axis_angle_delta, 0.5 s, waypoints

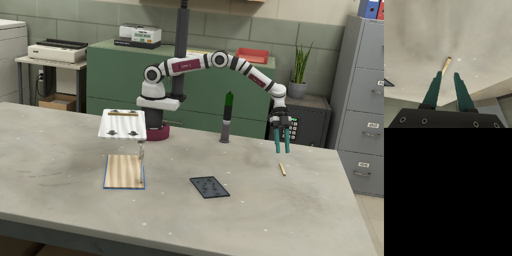R 128 592 69, 47 20 -86, -40 92 -1, 30. Camera 1778 473 669, -94 -15 -32, -19 98 9

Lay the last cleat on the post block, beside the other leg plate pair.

position: 0.1 -0.1 -5.3; gripper: 2.6
